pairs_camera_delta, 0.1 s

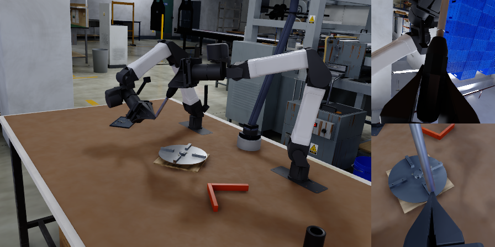R -121 -27 1301, 53 71 -46, -67 1 -75, 0. L -45 -139 1229, -90 -5 44, -44 23 -87, 29. Camera 531, 6 -95 -31

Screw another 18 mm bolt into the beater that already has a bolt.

R: position x=-1 y=+1 z=+0 rotation rx=-0.1 ry=-0.3 rz=+0.7 | L: rotation rx=+0.0 ry=+0.1 rz=+0.0 grip=-11
